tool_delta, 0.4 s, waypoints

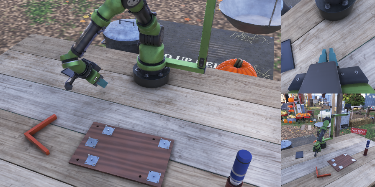R -168 690 909, 40 80 45, 69 6 -72, 11. Camera 1502, -1 64 77, 100 1 0

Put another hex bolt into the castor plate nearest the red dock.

R502410510472498546500
